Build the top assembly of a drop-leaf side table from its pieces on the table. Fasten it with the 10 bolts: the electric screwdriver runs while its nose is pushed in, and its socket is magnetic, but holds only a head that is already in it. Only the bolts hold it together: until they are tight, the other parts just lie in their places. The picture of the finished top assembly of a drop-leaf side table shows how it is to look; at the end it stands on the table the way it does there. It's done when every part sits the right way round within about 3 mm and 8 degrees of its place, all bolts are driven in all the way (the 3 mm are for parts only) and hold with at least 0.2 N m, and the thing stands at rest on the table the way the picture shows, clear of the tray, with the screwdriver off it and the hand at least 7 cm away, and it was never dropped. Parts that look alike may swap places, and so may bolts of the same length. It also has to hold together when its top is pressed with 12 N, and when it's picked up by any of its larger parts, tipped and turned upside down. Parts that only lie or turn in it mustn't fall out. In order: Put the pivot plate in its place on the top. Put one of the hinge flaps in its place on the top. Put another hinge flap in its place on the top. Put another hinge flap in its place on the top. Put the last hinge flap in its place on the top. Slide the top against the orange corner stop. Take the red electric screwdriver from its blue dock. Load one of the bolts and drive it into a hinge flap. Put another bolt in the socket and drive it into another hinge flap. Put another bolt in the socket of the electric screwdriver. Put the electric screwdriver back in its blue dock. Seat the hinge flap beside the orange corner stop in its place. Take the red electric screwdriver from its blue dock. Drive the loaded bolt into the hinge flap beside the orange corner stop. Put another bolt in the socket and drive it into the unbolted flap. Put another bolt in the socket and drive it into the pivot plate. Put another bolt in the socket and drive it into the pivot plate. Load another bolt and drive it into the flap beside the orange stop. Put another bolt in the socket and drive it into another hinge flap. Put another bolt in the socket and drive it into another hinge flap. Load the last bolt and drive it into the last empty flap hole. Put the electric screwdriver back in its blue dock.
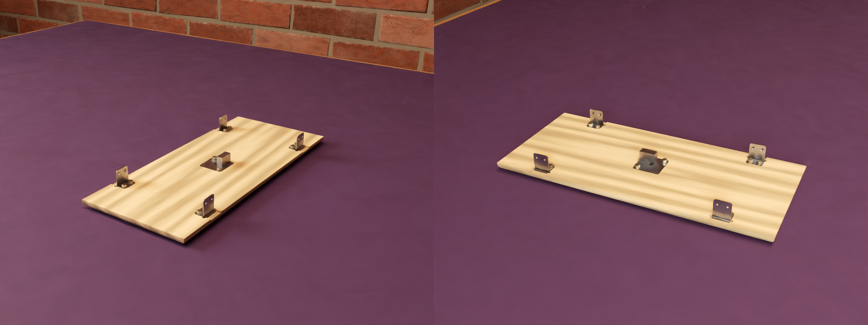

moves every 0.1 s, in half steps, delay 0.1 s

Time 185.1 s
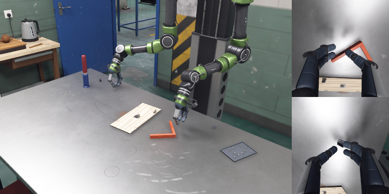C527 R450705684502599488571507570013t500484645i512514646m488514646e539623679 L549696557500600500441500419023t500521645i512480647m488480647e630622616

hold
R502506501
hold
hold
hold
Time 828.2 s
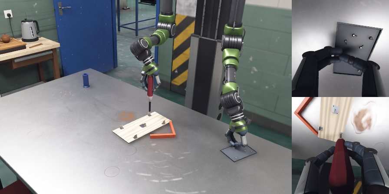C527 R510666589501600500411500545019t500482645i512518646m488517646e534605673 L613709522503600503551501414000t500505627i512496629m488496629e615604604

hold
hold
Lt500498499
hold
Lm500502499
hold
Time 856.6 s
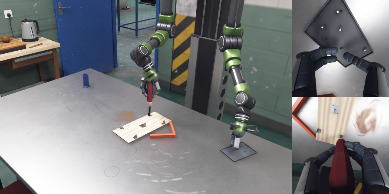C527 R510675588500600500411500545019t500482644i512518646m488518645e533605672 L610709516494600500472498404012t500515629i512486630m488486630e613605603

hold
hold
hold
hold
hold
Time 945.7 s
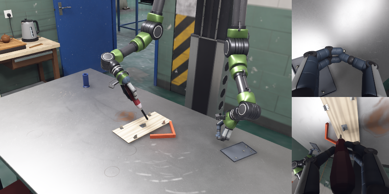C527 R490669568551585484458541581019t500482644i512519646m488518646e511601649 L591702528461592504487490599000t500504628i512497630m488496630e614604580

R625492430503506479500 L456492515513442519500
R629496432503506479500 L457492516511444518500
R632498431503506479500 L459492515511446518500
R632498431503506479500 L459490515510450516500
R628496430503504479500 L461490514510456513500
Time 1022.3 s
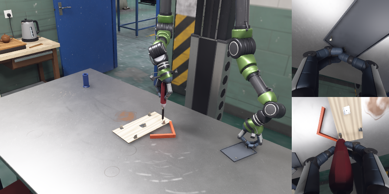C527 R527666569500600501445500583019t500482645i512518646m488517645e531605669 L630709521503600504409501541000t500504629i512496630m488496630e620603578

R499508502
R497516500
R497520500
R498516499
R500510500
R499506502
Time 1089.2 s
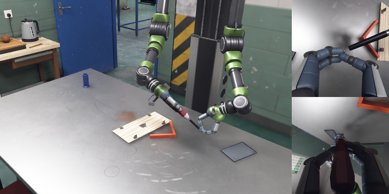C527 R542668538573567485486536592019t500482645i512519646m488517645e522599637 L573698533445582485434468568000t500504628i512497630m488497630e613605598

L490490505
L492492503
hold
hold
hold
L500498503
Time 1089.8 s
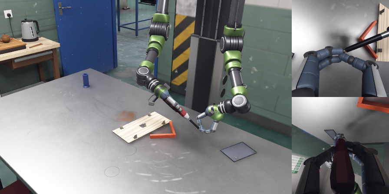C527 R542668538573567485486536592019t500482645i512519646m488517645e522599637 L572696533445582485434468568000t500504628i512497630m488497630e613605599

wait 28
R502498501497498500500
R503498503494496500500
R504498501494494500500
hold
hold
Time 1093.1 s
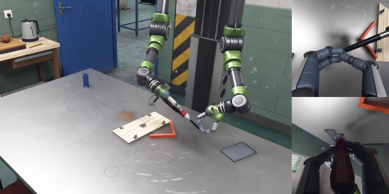C527 R543668538573567485484538591019t500482645i512519646m488517645e522599637 L572696533445582485434468568000t500504628i512497630m488497630e613605599

R502498504
Lt500499500m500501499
R499500504
hold
R499500502
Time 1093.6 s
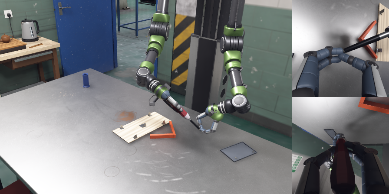C527 R543668538573567486483538591019t500482644i512519646m488517645e521599636 L572696533445582485434468568000t500504628i512497630m488496631e613605599

R500498500
R501496498
hold
R503494503
hold
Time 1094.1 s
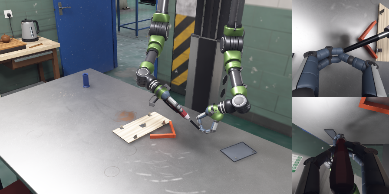C527 R543668537573567486483538591019t500482645i512519646m488517645e521599636 L572696533445582485434468568000t500504628i512497630m488496631e613605599

R502498507
R500500506
R499502504
R499500502
R498498499
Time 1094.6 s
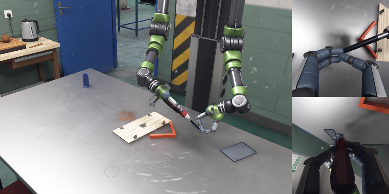C527 R543668538573567486483538591019t500482645i512519646m488517645e521599636 L572696533445582485434468568000t500504628i512497630m488496631e613605599

Lt500498499i500502499m500504498
R502496501
R503498503
Lm500503499
hold
hold
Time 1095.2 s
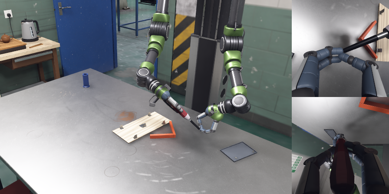C527 R544668537573567486483538591019t500482645i512519646m488517645e521599636 L572696533445582485434468568000t500504628i512497630m488497631e613605599

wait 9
L500500503
L502500501
L503502500
R502498501 L506504500
L510506501
R500496503 L513508500
L511508499
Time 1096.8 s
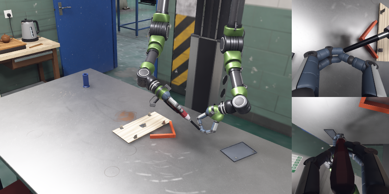C527 R544669537573567486483538591019t500482645i512519646m488517645e521598635 L573697533445582485434468568000t500504628i512497630m488497631e613605598

L507504501t500500501i500499500m500500499
hold
hold
Lt500499499m500502499
hold
hold
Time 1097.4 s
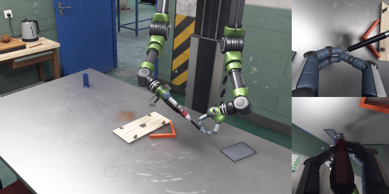C527 R544669538573567486483538591019t500482645i512519646m488517645e522599636 L574698532445582485434468568000t500504628i512498630m488496631e613605597

Li500501500
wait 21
R497496503 L504500501t500501500i500499500m500501499
R494492508500500503500 L515502497500496497500t500504500i500495500m500497499
R486488517499500507500 L531506492502492494500t500507501i500492501m500494500
R476482532500498513500 L550510485506484490500t500509501i500490501m500492500
R465480554500494521500 L569512477511478483500t500506501i500494501m500494501
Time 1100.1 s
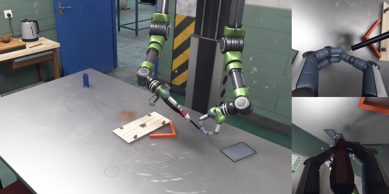C527 R543668538572568486483538591019t500482645i512519646m488517645e522599637 L576699532447583484432469567000t500507629i512494630m488494630e613605597

R455478575502490531500 L588512470514470478500i500497500m500497500
R446478591503488539500 L602510463515464473500t500499500i500501500m500500501
R442478603504486548500 L609510459516460472500t500499500i500501500m500501500
R439480608504486551500 L614510455516460472500
R438484613504486551500 L617512455516460472500t500497498i500503498m500503498
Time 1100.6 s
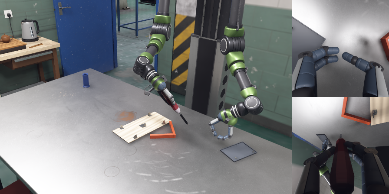C527 R534665552557582490470532590019t500482645i512519646m488517645e525603652 L593702525462591483417474549006t500512629i512489631m488489631e613605595

R437486614506486552500 L619512456516460472500t500495497i500504498m500504498
R438486616506484552500 L619510456517458470500t500495497i500504498m500504498
R440486614506484552500 L617510458517460470500t500497499m500502499
R441490610504486548500 L613508457516460472500t500498499i500502499m500502499
R447496596502488544500 L603510459515464473500t500498500i500502500m500502500
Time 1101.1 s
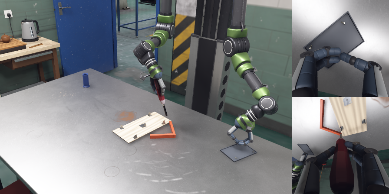C527 R521662574525597497452515587019t500482645i512519646m488517645e532605671 L617704517484598487403487521000t500507627i512493629m488493629e617604587

R457506579503490537500 L585514468513470479500
R470514556504492527500 L565518476510478482500m500502500
R481520534 L543520487506486490500t500498500i500502500
R492520519 L525518492504492493500m500502500
R495514509500498503500
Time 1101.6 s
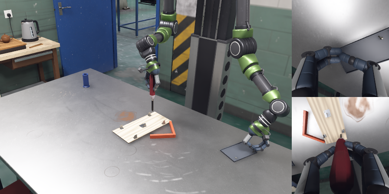C527 R513664589502600500445502583019t500482645i512519646m488517645e537604682 L634708510500600494400500501000t500506627i512495629m488495629e622603577

Lt500498499i500502499m500502499
Li500503499m500503499
hold
Lt500498499
Lt500497499
R502496501
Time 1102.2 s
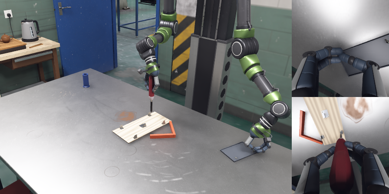C527 R512666590501600500444501583019t500482645i512519646m488517645e538603683 L635709510501600495400501500000t500505627i512496629m488496629e623602576

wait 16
Rt500519492
hold
hold
hold
hold
hold
hold
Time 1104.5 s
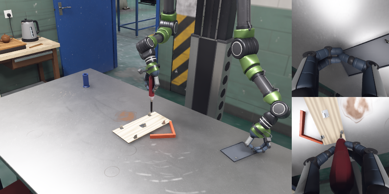C527 R512666590501600500444501583019t500482645i512519646m488517645e538604683 L635709510501600495400501500000t500504627i512496629m488496629e622602576

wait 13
Ri500483494
hold
hold
hold
hold
hold
hold
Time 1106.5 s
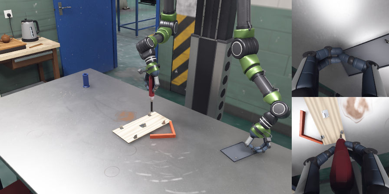C527 R512666590501600500444501583019t500482645i512519646m488517645e538604683 L635709510501600495400501500000t500504627i512496629m488496629e622602576

hold
R497498503 L499504502
R493500502 L499508502
R493508502 L499510502
R494516500 L497510503
R499520502 L493506505
R500518503m500484494 L489504509
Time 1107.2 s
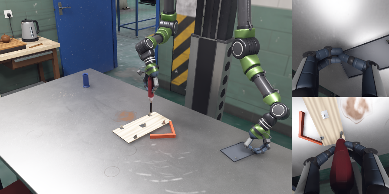C527 R511668589501600500444501583019t500482645i512519646m488517645e538604682 L635711510501600495400501500000t500504627i512496629m488496629e623602574

R500512503 L484502513
R499506502 L481502516
R499504502 L480502517i500503499
L480502517
L480500514m500503499
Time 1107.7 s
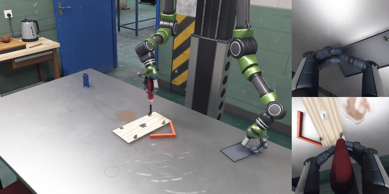C527 R511671589501600500444501583019t500482645i512519646m488517645e537604681 L631711512502600495400502500000t500504627i512496629m488496629e621603577

L480500514
L483500514t500497499
L487498512
L491492508
L493486505
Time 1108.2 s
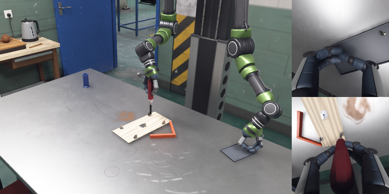C527 R511671589501600500444501583019t500482645i512519646m488517645e537604681 L628712514502600495400502500000t500504628i512496630m488496630e619604580

L497484503t500500499i500500499m500500499
L499482502t500506500i500495500m500495500
L500480503t500510502i500490501m500490501
L500478503t500510502
L500482503
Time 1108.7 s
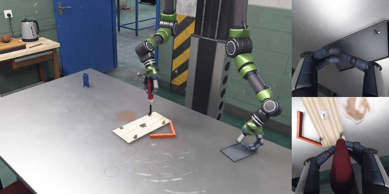C527 R511671589501600500444501583019t500482645i512519646m488517645e537604681 L627709514502600495400501500003t500511629i512490630m488490630e618604583

hold
hold
hold
L500498503
hold
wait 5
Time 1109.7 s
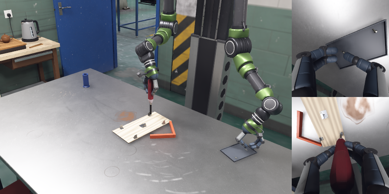C527 R511671589501600500444501583019t500482645i512519646m488517645e537604681 L627707514501600495400501500012t500515630i512486631m488486631e617604585

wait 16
Ri500482493
hold
hold
hold
hold
hold
hold
hold
hold
hold
hold
hold
hold
hold
Rm500485494
hold
hold
hold
hold
hold
hold
hold
hold
hold
hold
hold
hold
hold
R502498504
hold
hold
R500500503
hold
R499498502
R502498501
hold
R503498503
R503498505
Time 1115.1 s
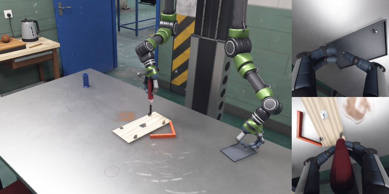C527 R511671589501600500444501583019t500482645i512519646m488517645e537604682 L627707514501600495400501500012t500515630i512486631m488486631e618604585

R502496507
R500498506
R497498503
R496498502
R496498499
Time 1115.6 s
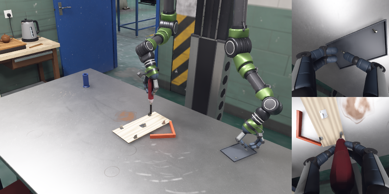C527 R511671590501600500444501583019t500482645i512519646m488517645e538604682 L627707514501600495400501500012t500515630i512486631m488486631e618604585

R498498499
R503498497
R506498500
R506496502
R505498507
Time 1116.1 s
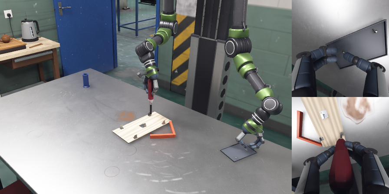C527 R511671589501600500444501583019t500482645i512519646m488517645e537604681 L627707514501600495400501500012t500515630i512486631m488486631e617604585

R500498506
hold
R497498503
hold
hold
hold
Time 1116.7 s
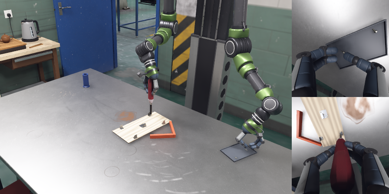C527 R511671590501600500444501583019t500482645i512519646m488517645e537604682 L627707514501600495400501500012t500515630i512486631m488486631e617604585

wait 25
R502496501 L500498503500508500500
R502494501 L500498503502524501500
L500496503504544501500
R499496502 L502496504506562500500
L500496506508576499500
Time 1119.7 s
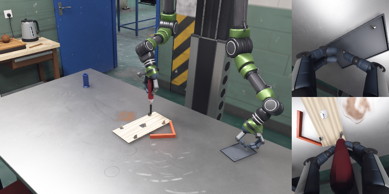C527 R511671590501600500444501583019t500482645i512519646m488517645e537604682 L627707514501600496401501514012t500515630i512486631m488486631e618604583

L500494506508584499500
L499494507508588499500
R500498503 L501496508508586499500
L499498507508578499500
L499504507508566499500
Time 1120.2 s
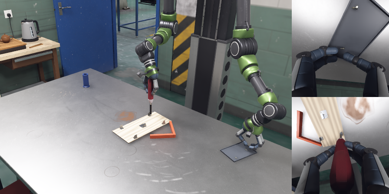C527 R511671589501600500444501583019t500482645i512519646m488517645e537604682 L627706515500600500425500566012t500516630i512486631m488486631e620602573

L499510504506548500500
L500514503503530500500
L500514503
hold
hold
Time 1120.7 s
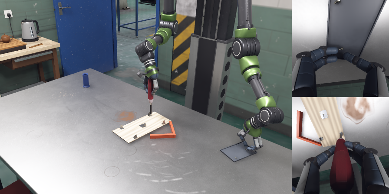C527 R511671590501600500444501583019t500482645i512519646m488517645e537604682 L627709516501600503445498584012t500516630i512486631m488486631e620600566

hold
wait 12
Rm500485495
hold
hold
Rm500485494
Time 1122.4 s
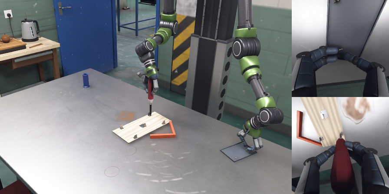C527 R511671590501600500444501583019t500482645i512519646m488517646e537604682 L627709516501600503446498584012t500516630i512486631m488486631e621600565

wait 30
R502498501
hold
R500500503
R500500503
R499500502
hold
hold
R502498501
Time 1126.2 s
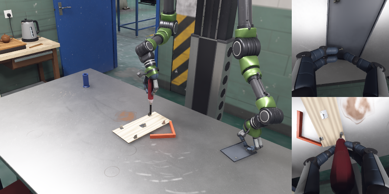C527 R511671589501600500444501583019t500482645i512519646m488517646e537604682 L627709516501600503446498584012t500516630i512486631m488486631e621600565

hold
R502498504
hold
R499498507
hold
R497496503
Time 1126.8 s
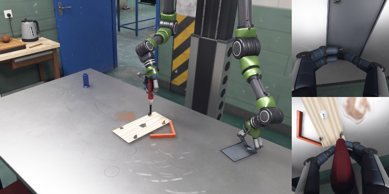C527 R511671590501600500444501583019t500482645i512519646m488517646e537604682 L627709516501600503446498584012t500516630i512486631m488486631e621600565

R497498500
R497498497
R500498497
R504496498
R506496502
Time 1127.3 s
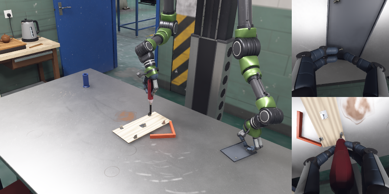C527 R511671589501600500444501583019t500482645i512519646m488517646e537604681 L627709516501600503446498584012t500516630i512486631m488486631e621600565

R506498505
R502498507
R499498504
hold
hold
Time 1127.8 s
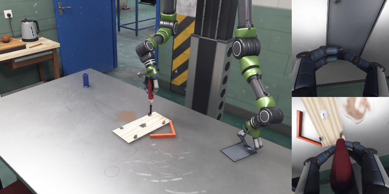C527 R511671590501600500444501583019t500482645i512519646m488517646e537604682 L627709516501600503446498584012t500516630i512486631m488486631e621600565

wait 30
L500500503
R499496502 L502506504500490500500
R500494503 L500512506500482500500
L500514506500482500500
L500514503
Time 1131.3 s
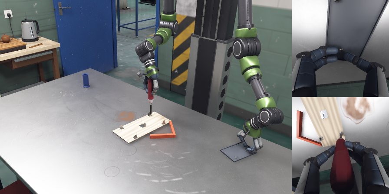C527 R511671589501600500444501583019t500482645i512519646m488517646e537604682 L627710516501600504442498582012t500516630i512486631m488486631e621600565

L500510503
L500508503500498500500
hold
hold
Lt500500501
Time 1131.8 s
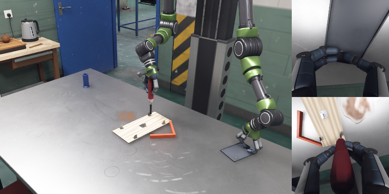C527 R511670590501600500444501583019t500482645i512519646m488517646e537604682 L627712517501600504438497579011t500515629i512486631m488486631e622599563

hold
hold
Li500499500
hold
hold
Lt500501502
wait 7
Lt500502502
hold
Lt500502503
hold
hold
hold
hold
Lt500502502
hold
hold
hold
hold
hold
Lt500503502
hold
hold
hold
hold
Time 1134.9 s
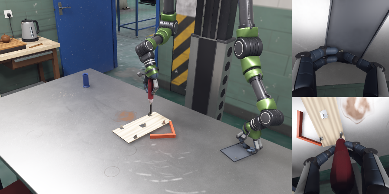C527 R511670590501600500444501583019t500482645i512519646m488517646e537604682 L627712516500600504438497578012t500515630i512486630m488486631e622599563

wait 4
Lt500502501
R500500503
hold
R500502503 Lt500502502
hold
R500500500
hold
R503498500
R503498503
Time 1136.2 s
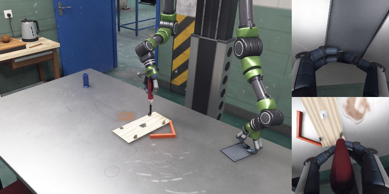C527 R511671590501600500444501583019t500482645i512519646m488517646e537604682 L627712517500600504438497578012t500515629i512486630m488486631e622599562

R505498504
R503498505 Lt500502503
R500498506
R497498503
hold
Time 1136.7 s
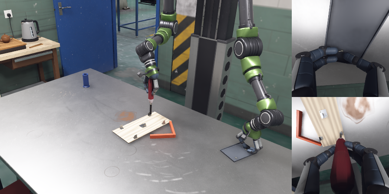C527 R511671590501600500444501583019t500482645i512519646m488517646e538604682 L627712517500600504438497578012t500515630i512486630m488486631e622599562

R497498497
R498496496
R503496497
hold
R506498502
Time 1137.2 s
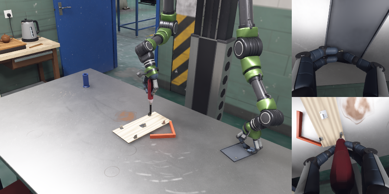C527 R511671590501600500444501583019t500482645i512519646m488517646e537604681 L627712517500600504438497578012t500515630i512486630m488486631e622599563

R506498505
R505500504
R500498503
R497498500 Lt500503502
hold
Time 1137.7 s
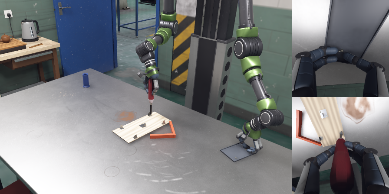C527 R511671590501600500444501583019t500482645i512519646m488517646e537604682 L627712517500600504438497578012t500515630i512486630m488486631e622599563

hold
hold
hold
hold
hold
hold
hold
hold
hold
Lt500502502
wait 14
Lt500502501
hold
hold
Lt500502502
hold
hold
Lt500497502i500504501m500505500
R502494501 Lt500496501i500505500
